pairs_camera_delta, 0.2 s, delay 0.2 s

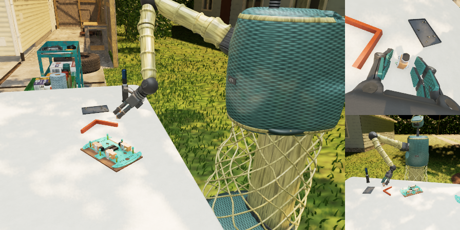R -282 -20 1423, -72 56 41, 22 -38 90, 56. Base. Camera 599, 3 -92 -40

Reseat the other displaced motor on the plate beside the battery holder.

position x=+4 y=+4 z=+1 rotation rx=+2.4 ry=-3.6 rz=+9.5 | base forward=+0 left=+0 turn_left=+0.0
